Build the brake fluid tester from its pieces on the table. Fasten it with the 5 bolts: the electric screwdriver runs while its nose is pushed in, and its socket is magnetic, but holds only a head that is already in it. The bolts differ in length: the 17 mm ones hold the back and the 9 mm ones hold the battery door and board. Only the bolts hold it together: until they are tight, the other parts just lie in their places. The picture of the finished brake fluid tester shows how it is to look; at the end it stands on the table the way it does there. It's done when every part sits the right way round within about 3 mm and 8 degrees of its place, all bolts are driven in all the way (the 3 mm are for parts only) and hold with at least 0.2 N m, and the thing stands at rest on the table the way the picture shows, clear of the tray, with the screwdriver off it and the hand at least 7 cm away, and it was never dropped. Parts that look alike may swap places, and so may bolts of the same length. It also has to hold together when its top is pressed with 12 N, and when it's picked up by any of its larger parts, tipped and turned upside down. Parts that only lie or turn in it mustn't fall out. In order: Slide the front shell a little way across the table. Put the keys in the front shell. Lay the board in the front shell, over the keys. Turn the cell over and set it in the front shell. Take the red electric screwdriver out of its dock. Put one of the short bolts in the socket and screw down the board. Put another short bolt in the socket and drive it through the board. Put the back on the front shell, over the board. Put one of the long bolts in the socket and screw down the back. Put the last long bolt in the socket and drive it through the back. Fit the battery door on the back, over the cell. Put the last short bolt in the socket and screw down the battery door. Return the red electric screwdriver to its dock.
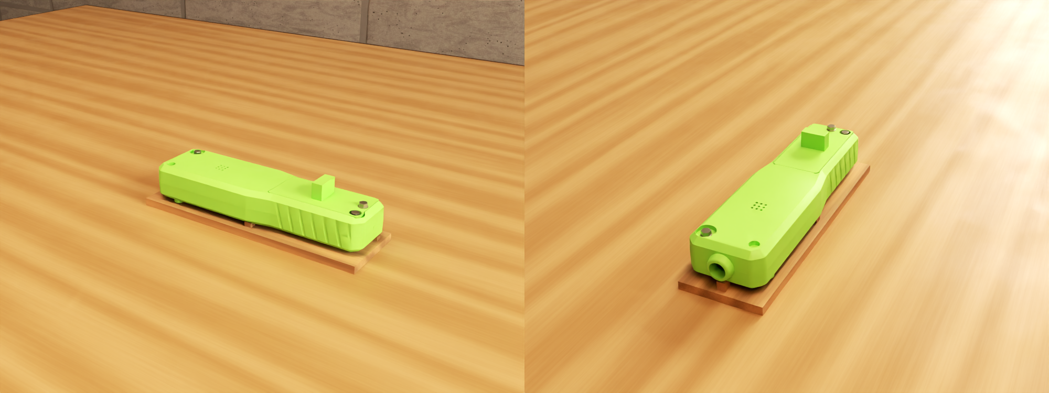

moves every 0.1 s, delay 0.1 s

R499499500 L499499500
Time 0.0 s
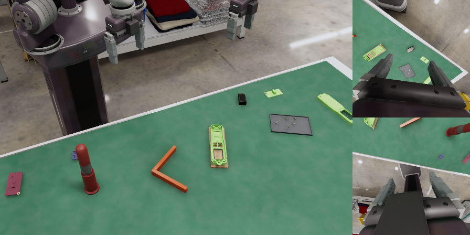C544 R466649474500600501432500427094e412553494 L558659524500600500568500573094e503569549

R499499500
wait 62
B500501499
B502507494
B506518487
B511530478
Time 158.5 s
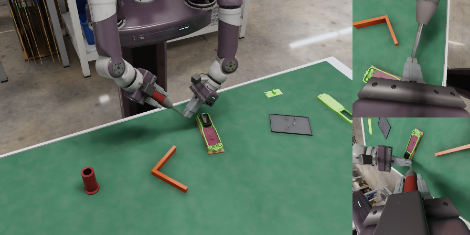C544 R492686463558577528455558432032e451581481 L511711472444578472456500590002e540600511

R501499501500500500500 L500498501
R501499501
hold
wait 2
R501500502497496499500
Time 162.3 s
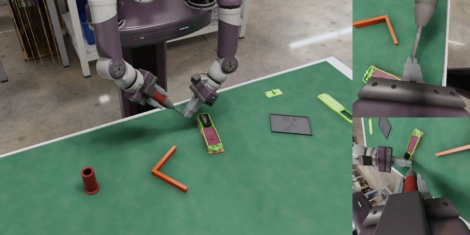C544 R492686463558576528455559433032e452582481 L511711472444578472456501590001e540600511

hold
hold
R500499501 L500499501500500501514
hold
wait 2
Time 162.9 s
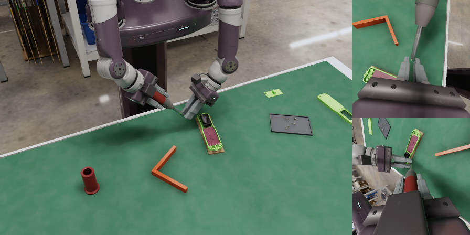C544 R492686463558577528455558433032e452582481 L511711472443578472456500590015e540600511

hold
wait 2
L501498502
L503496503
L505492504
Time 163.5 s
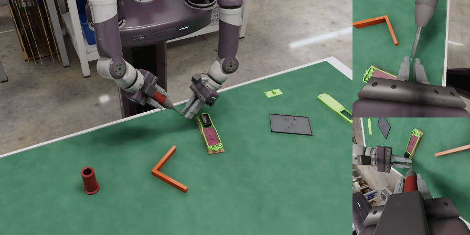C544 R492686463558577528455558433032e452582481 L512710472443577472456500590015e540600511

L507490505
L506491504
L504493503
L502496502
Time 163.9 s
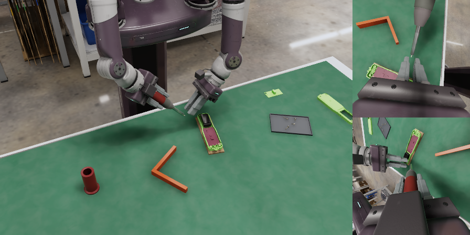C544 R492686463558577528455558433032e452582481 L514707474443577472456500590015e542597513

hold
hold
hold
hold
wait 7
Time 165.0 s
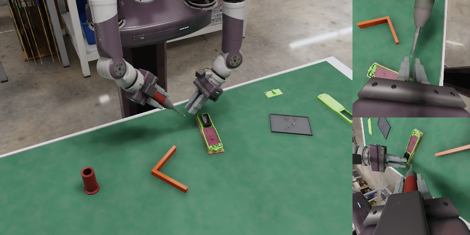C544 R492686463558577528455558433032e452582481 L514706474443577472456500590015e542596513

hold
hold
hold
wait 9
R501498501501501501500 L501500502498502499500
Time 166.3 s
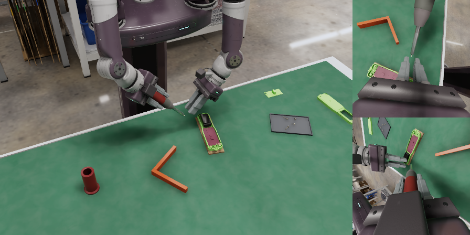C544 R492686463558577528455558433032e452582481 L514706474443577472456500590015e542596513

R502497502502502503500 L502500502496503499485
R503496504505505505500 L503501503493505498500
R504495505508508508500 L505502504489508497500
R506494506510511511500 L506503505485510495500
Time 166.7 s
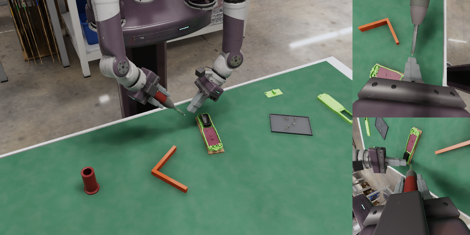C544 R493685464555579529448559438032e453581481 L515707474443577470461508592000e543597514

R508494506511513514500 L507504506482512493500
R509494506512515515500 L508505507480513491500
R510495506512516516500 L509506507480513490500
R510496505510518516500 L510506507480513489500
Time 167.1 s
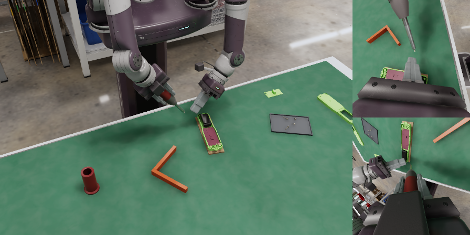C544 R497684466544584533426554461032e458577483 L519709477445573460480535591000e544600519

R510496504509519517500 L510506507480512487500
R510496504508520517500 L511507508480512485500
R511496504506520517500 L511507509481512484500
R512497504505522517500 L512506510483511484500e503508512
